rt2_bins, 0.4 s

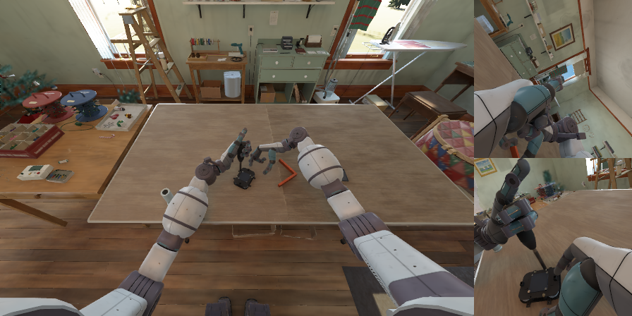R 655 -110 826, -61 43 -67, 66 74 -13, 46, tips 22 12 152, 21 103 153, 9 54 93. L 649 -88 969, -9 -98 17, -100 9 -1, 0, tips 87 -116 98, 31 -45 90, 7 -41 79. Base. Head 0 50. Camera 162 0 1491, 64 0 -77, 0 -100 0

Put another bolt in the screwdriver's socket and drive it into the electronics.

0 128 128 128 128 128 128 156 128 128 128 128 128 128 128 128 128 128 130 127 128 128 128 255 128 128 128 128 128 128 128 128 127 128 128 128 128 128
